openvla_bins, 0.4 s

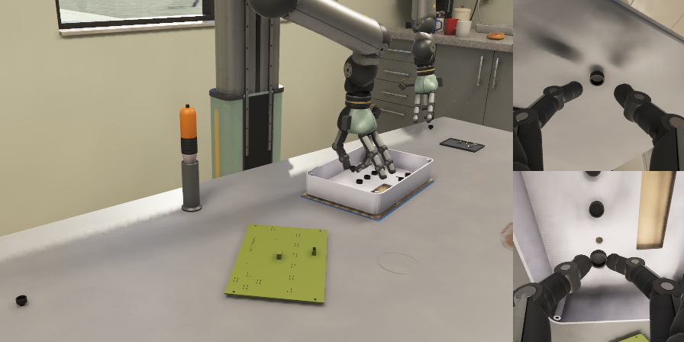R 236 -15 1291, -1 94 35, 77 23 -59, 13, tips 0 -16 144, 23 91 138, 0 15 146, -23 91 138. L 604 -191 1842, 17 96 23, 51 -29 81, 30, tips 0 24 145, 23 -101 131, 0 -23 147, -23 -101 130. Base. Camera 514, 1 -94 -35

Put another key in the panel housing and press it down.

128 145 134 128 128 128 0 128 128 128 128 128 128 128 128 128 128 128 128 128 128 128 128 128 128 61 128 128 128 128 128 128 128 128 128 128 128 128 128 128 128
